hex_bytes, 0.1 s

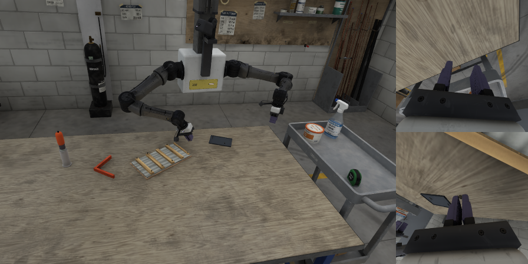R 9 912 1348, 46 88 13, -85 40 33, 6. L 547 801 1448, 0 100 0, 45 0 89, 39. Base. Camera 969, 4 54 84, 100 -6 0

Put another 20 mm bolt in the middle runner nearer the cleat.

89A8C477C7F093F766F71800800800800800800954800800800
